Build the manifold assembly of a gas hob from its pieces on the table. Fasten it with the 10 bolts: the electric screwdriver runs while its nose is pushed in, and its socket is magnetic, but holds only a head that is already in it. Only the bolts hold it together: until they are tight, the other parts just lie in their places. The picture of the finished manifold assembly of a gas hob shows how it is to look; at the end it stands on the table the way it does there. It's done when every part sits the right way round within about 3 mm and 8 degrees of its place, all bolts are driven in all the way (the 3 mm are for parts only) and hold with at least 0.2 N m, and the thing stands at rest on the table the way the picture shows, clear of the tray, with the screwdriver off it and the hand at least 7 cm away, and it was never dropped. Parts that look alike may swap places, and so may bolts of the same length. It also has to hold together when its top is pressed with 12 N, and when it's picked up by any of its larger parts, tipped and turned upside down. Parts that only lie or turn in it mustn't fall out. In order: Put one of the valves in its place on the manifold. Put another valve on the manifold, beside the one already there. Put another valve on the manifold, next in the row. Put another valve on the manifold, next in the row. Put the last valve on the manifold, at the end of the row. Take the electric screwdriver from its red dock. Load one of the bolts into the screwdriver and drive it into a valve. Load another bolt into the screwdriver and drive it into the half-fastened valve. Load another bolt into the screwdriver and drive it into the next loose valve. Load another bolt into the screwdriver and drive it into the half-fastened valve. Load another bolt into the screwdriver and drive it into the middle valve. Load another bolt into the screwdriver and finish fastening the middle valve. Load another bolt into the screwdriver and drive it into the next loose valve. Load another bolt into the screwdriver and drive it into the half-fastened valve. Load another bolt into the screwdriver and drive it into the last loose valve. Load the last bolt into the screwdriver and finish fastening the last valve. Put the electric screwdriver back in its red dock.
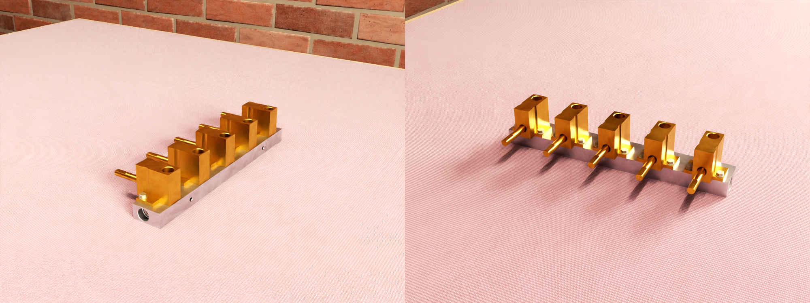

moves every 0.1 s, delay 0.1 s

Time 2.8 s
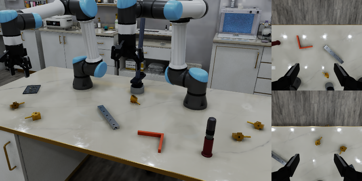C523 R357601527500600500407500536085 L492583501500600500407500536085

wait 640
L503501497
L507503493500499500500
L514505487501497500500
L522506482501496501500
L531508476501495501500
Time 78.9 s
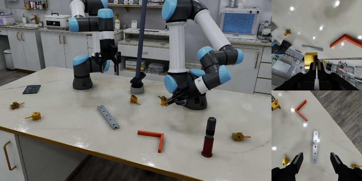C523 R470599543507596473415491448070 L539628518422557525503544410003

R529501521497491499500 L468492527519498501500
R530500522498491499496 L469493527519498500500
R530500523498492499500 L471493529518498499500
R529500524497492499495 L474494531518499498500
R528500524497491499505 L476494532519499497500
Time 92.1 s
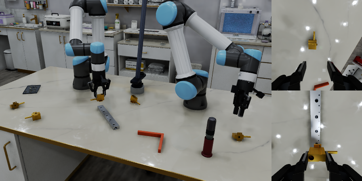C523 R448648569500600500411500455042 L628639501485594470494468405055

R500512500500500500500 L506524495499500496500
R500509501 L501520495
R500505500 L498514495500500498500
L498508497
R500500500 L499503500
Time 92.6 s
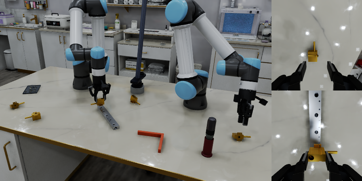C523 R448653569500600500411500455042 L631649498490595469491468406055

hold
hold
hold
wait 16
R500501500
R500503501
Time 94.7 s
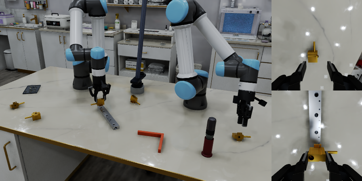C523 R448653569500600500411500455042 L631650498490595469491468406055

R500505501
R500506500
R500506500
R500505501
R500503501
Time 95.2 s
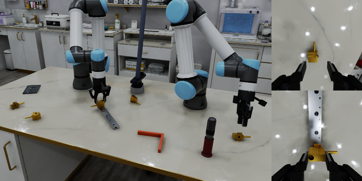C523 R448657570500600500411500455042 L631650498490595469491468406055

R500502500
R500502500
R500502500
R500502500
hold
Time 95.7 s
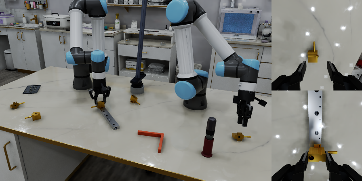C523 R448658570500600500411500455042 L631649498490595469491468406055

R499502501
hold
hold
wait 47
R499501501500500500515
R499501501500500500514
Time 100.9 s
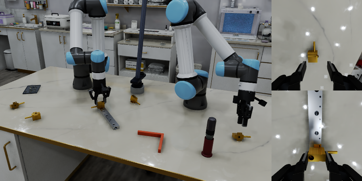C523 R448658570500600500411500455047 L631650498490595469491468406055

hold
hold
hold
R500497499 L500501499
R500491499 L499503499500500500476
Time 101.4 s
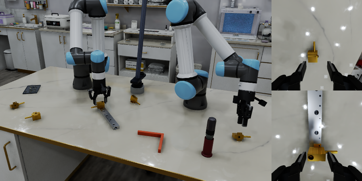C523 R448658570500600500411500455056 L631650498490595469491468406055

R501483500 L498507498
R502476500 L497511496500500500472
R502474500 L497513495
R501475500 L497514495
R500482500 L498513496
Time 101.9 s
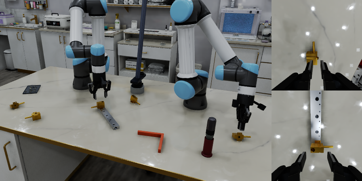C523 R448646570500600499411500455056 L629656496490595469491468405020

R499491500 L499511497
L499507498
L498504499
hold
hold
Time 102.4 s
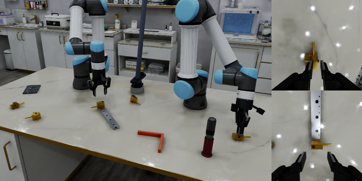C523 R448644570500600500411500455056 L629659495490595469491468406020

L500500499500500500480
hold
hold
hold
hold
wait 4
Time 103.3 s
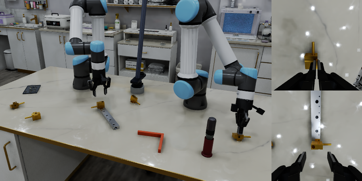C523 R448644570500600500411500455056 L629659495490595469491468406003

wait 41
R501499500500501500500 L500496500
R501499499500501499500 L500490499
R502498498500502498500 L501480499
R504498498501503498500 L501471500
R506497498501503497500 L499466500500503499500
R507496498501504496500 L494467500500506498500
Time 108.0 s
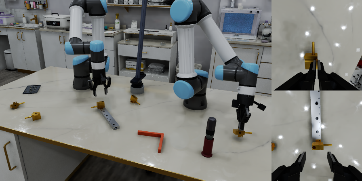C523 R449643569502600500409502458056 L629651495490594469492468406003

R507496497501505496500 L490474500500509496500
R507496497501505496500 L486482500500512494500
R506495498500504495500 L483489500500514493500
R506495497500504495500 L482492500500516492500
R506495497501505496500 L482494500500517492500
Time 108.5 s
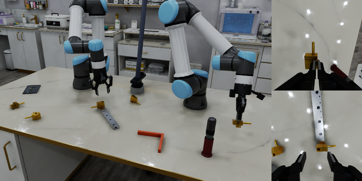C523 R453640568511599501406510467056 L622639495494595470468470410003

R506495497501505496504 L483494500500516492500
R506495497501504496500 L483494500500516492500
R506495497501504496496 L482494501500517492500
R506495497501505496500 L482494501500517492500
R506495498501505495500 L483493501500516492500
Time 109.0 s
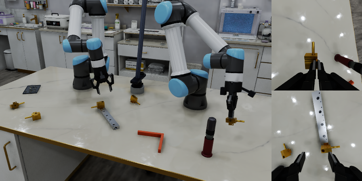C523 R457638566518598501405518475057 L612636495499596471437477425003

R506496498501505495500 L483493501500516493500
R505495497501504496500 L484493503500517493500
R505494496502504496500 L483493504500517492500
R506493496502504496500 L482492503499516491500
R506494497501504496504 L482493503500516492500
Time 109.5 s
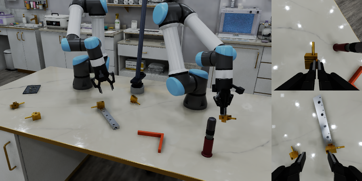C523 R460635564526597502405526484058 L603632497505595470415489449003

R506494497501505495500 L483493505500516492500
R506493497501505495497 L484493505499516492500
R506493497501504496500 L486493505499516492500
R505493497502504496500 L486492505500516492500
R505494497502504496500 L485493505500516492500
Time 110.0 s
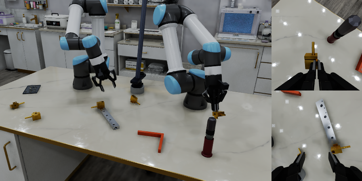C523 R463631563533594502406533493062 L594629499510594467402503478003

R505493497502504496500 L485492505500516491500
R505493498502505496500 L486491506499516491500
R505492497501505495500 L486491507499516492500
R506492497501504495500 L485492507499516492500
R506492496502504496500 L485493506500517491500
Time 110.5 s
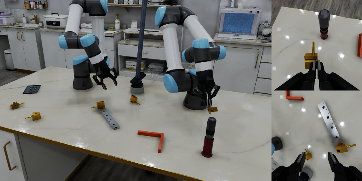C523 R466627561541591501409541502059 L586625502514591462402519508003

R505493496502504496505 L486492506499516491500
R505493496502504496500 L486493504499515491500
R506492496502504496495 L485494502499516491500
R506491496502504495500 L484495500499516491500
R505491496502504495500 L483496498498516491500
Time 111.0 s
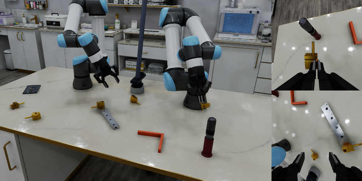C523 R469623559548588501412547511061 L578621505517588456414535537003

R504491497502504496500 L482497498498516490500
R505492497502504496500 L480497498498516490500
R505492496502504496500 L479496499498515491500
R504493496502504495504 L479496500498515491500
R504492497502504495500 L480496500497516491500
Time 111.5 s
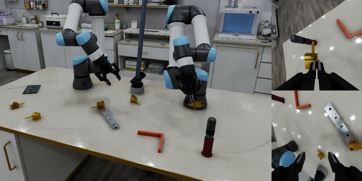C523 R472618557555584501418553519060 L567620504518583448436550558003

R505491497502504496500 L480496501497516491500
R505490496502504496500 L479496502497515490500
R505490496503504495500 L477496502497515490500
R504490497503504495500 L477496503497516491500
R503491497502504496500 L477496505497515491500
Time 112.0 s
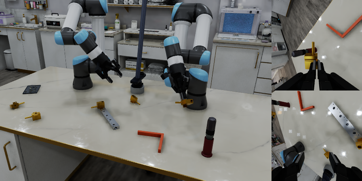C523 R474613555561579500424559528064 L555618505516577439466563570003

R503491496502504496503 L477495506496515490500
R504490496502504495503 L476495506496515490500
R504490496503504495494 L476495508496515491500
R504490496503503496500 L476495509496515491500
R503490496503503496500 L475495511495515490500
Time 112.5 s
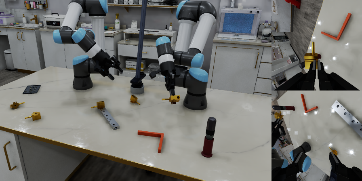C523 R476608553567574499432563536063 L542615508511570430499571571003

R502489496502504495500 L474496512495515490500
R502490496502504495500 L474495514495515491500
R503490496503503496500 L475495515494515491500
R503490496503503496500 L475494517494515490500
R504489496503503495504 L477494518494514490500
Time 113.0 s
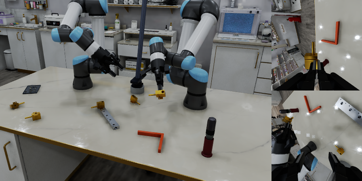C523 R478602551573569498439566544062 L528613516502562421532574559003

R503489497503503495500 L478494519494514491500
R503489497503504495496 L478493521493515491500
R503489497502504496500 L478494524493514491500
R504490496502503496500 L478495526493514491500
R504492496502502496500 L478495527492514491500
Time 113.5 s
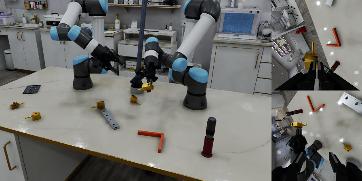C523 R480596549578562496448568551064 L516609528490552415558572538003

R505495496502502496500 L479495528492514491500
R508500497502502497500 L480495529492514491500
R511505499 L482495529491514492500
R512506500 L485495528491512492500
R511506500 L489496526493510493500
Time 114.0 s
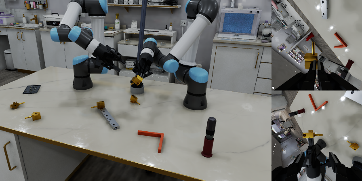C523 R484596548581559496453569555064 L505607544475542413577564509003

R508505500 L492497520495508495500
R505504499 L496498514496506497500
L498499507498503499500
hold
hold
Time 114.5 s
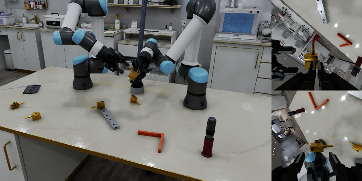C523 R487598547581559496453569555064 L502605552469537413581558496003

hold
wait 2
L500499500499500500500
hold
R501501500
R503502500
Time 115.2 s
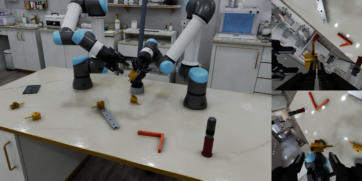C523 R487598547581559495453569554064 L502605552469537413581558496003

R505504500500500500494
R507507500
R509509499500500499497
R511509498500499499500
R510508498
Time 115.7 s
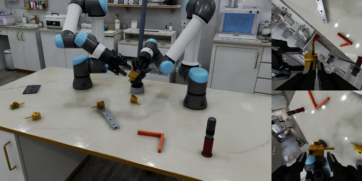C523 R491601547581558496453569554054 L502605552469537413581558496003

R508506499
R506505501
R504502501
R502501500
hold
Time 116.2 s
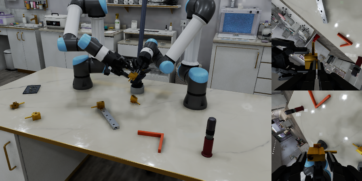C523 R494604547581558496453570554054 L502605552469537413581558496003

hold
R500500500500500500460
R500500500500500500460
R500500500500500500460
R500501500500500500490
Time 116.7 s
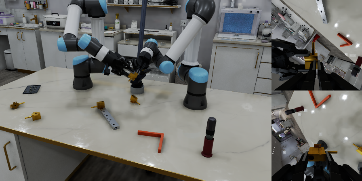C523 R494603547581558496453570554042 L502606552469537413581558496003

R500501500500500500490
R500500500500500500490
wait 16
L500500500500500500514
L500500500500500500512
hold
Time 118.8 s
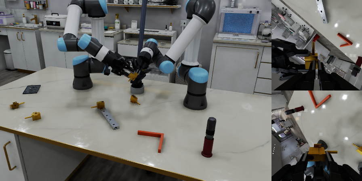C523 R494604547581558496453570554042 L502605552469537413581558496019

R500499500
L501500502
L502498506
L503496511
L505494517501500501500
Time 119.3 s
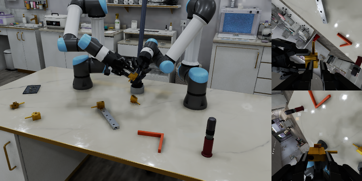C523 R494604547581558496453570554042 L503605554469537413581558496018

R500500500 L506495519503499502506
R499501500500500501500 L503499519506499504500
R499503501499499502500 L500505515509498506500
R497506501497498503500 L496511509512497507500
R495509502496497505500 L492516504515496508504
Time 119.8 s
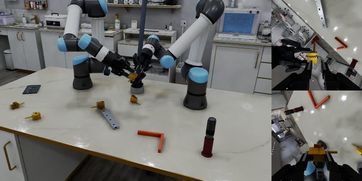C523 R494605547580560496451569553042 L504605563468543416576564504024

R493513502495496507500 L492518502515495509500
R492515503494495508500 L494518502515494509503
R491516504494494508500 L495518503516493509500
R491515504494494509500 L496518504516492508504
R491515504495494509500 L497517505515492507500
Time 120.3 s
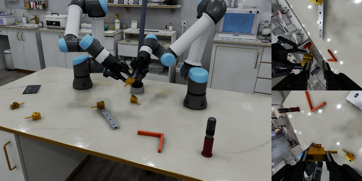C523 R490613548572570496437567540042 L501615565469560426563571532035

R491515503495493509500 L497516506515492507504
R491515503495493509500 L497516506515492507500
R490515503495493509500 L498516506515491507503
R489514502495493509500 L499514506515490506500
R489512502495493508500 L500512507514489506503
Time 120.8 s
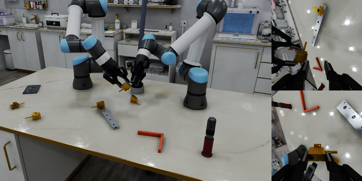C523 R485622550559581498422558525042 L499624568471575440545566560040

R488511503496493508500 L500512508514489505500
R487512503496492509500 L501512508514489505504
R487512503496492509500 L501511508514489504500
R488511504496492508500 L501510509514488504503
R488510504496492508500 L502510509514487504500
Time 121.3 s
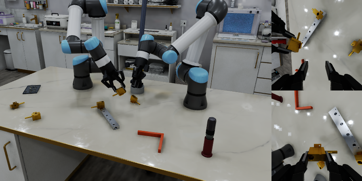C523 R478629552546589498412546508042 L500631572475586455524550583049

R487509504497492509500 L503509509513487503503
R487509505497491509500 L503509510513487503500
R487508504497491508500 L503508510513487503503
R487508503498492508500 L503507511513487502500
R486507502498492508500 L502505511513487502503
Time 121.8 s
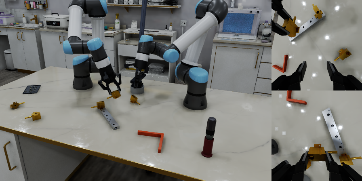C523 R471634554532595499406532491042 L501635577479594471498529596054

R485507503498491509500 L502504510513486501500
R486506503498491509500 L502504510512486501503
R486506504498491508500 L502503511512486501500
R486506504499491508500 L503503512512486500503
R486505503499491508500 L502502511512486500500
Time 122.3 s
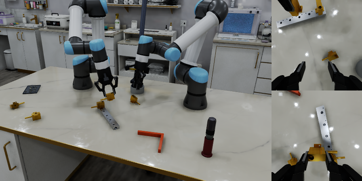C523 R463638556517599500405517474042 L502638583482598488471506596062

R486504502499491508500 L502502511512486500503
R486504503499491508500 L502501511512486499500
R487506503499492508500 L501500512512485499503
R490509502500494506500 L501499511511486499500
R493512501500496504500 L500502511511487498500
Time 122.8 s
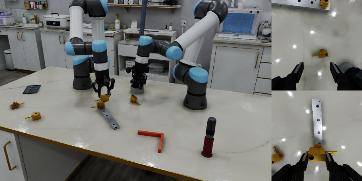C523 R455641557503600500409503458042 L503638590484599506446487583067

R496516501500498502500 L499509510509489498500
R498519501500499501500 L498517510507491499500
R499518500 L497525509505494499500
R499514500 L497527507503497500505
R500509500 L497521505
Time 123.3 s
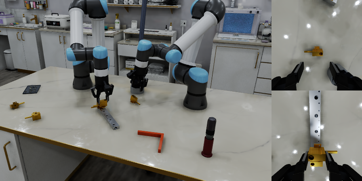C523 R454651557500600501410500456042 L502647595486598516432478570067

R500505500 L498514503500500501496
R500502500 L499507501
hold
hold
hold
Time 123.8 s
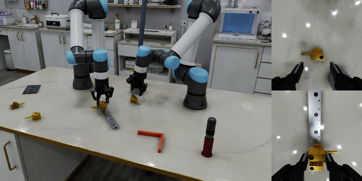C523 R454653557500600500410500456042 L502652596485597516432478570069

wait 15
R500500500
R500502501
R500504501
R501506500
R501506500
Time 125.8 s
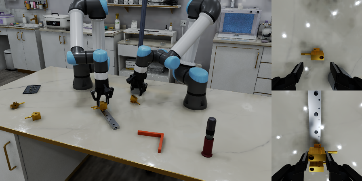C523 R454654558500600500410500456042 L502652596485597516432477570069

R501505500
R501504500499500500500
R501504500
R500503499
R500502499
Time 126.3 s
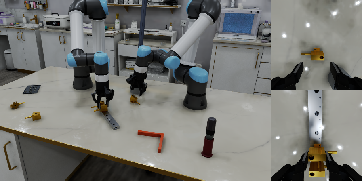C523 R454658558500600500410500456042 L502652596485597516432477570069

R501502500
hold
hold
R500502500
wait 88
R500502500500500500515
R500502500500500500514
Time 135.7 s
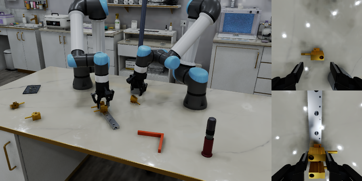C523 R454658557500600500410500456042 L502652596485597516432477570069

hold
hold
hold
R501495501 L499502500
R501488501 L498505500499500500493
